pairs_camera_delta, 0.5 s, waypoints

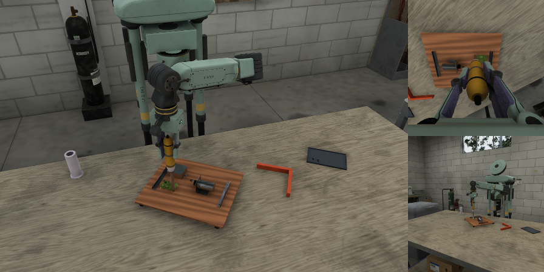R -107 48 933, -1 80 59, -94 -21 27, 29. Base. Camera 779, -1 -81 -58

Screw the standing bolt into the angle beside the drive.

position x=+10 y=-22 z=-22 rotation rx=-0.1 ry=-0.1 rz=+0.1 grip=-28 | base forward=+0 left=+0 turn_left=+0.0
